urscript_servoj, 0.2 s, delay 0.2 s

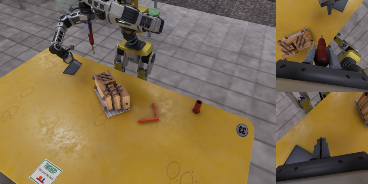R joints 57 62 -71 93 -69 92 -117, 347 -265 97, -44 43 -78, 61 79 9, 2. L joints 122 -8 -82 77 -60 98 20, 316 -126 397, 2 -2 -100, -94 -34 -1, 34. Torso joints 399. Base. Camera 1148 668 1008, -60 -32 -73, -47 88 0
servoj([0.9922, 1.0896, -1.2329, 1.6242, -1.2006, 1.6104, -2.0404]) # right
rq_move(251) # right
servoj([2.1290, -0.1385, -1.4325, 1.3512, -1.0457, 1.7070, 0.3465]) # left
rq_move(175) # left
set_torso([0.399])
set_base([0.000, 0.000, 0.0000])

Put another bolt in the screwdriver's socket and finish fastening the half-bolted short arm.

servoj([0.9336, 0.9111, -1.2012, 1.4922, -0.8480, 1.7174, -1.8988]) # right
rq_move(255) # right
servoj([2.1300, -0.1395, -1.4316, 1.3474, -1.0438, 1.7107, 0.3450]) # left
rq_move(254) # left
